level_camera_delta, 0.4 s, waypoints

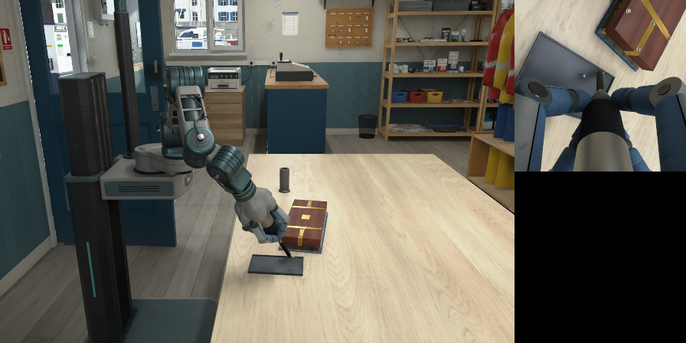R 41 506 1076, 45 83 34, 87 -31 -39, 23, tips 0 -26 155, 28 0 156, 0 16 156, -15 0 156. Base. Camera 1374, 0 30 95, 100 1 0

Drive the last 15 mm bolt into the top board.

R463520499534545484485t499526486i464491477m491471480r537490471 B500500500
